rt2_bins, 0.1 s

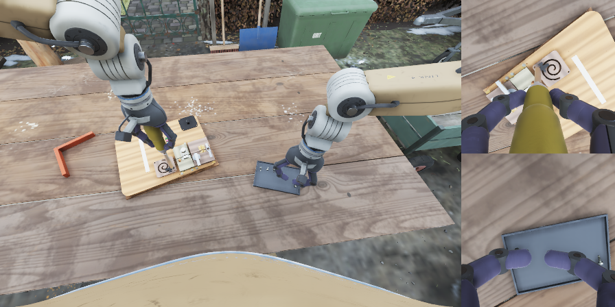R 340 -177 48, -10 11 -99, 43 90 6, 12, tips 0 -15 130, 0 14 131. L 388 186 172, -1 2 -100, 19 98 2, 21, tips 0 19 146, 0 -19 146. Base. Head 0 57. Camera 93 0 587, 54 0 -84, 0 -100 0

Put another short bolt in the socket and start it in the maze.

0 129 122 124 117 125 137 230 128 128 128 128 128 128 128 128 128 128 128 128 242 128 128 128 128 128 128 128 128 128 128 128
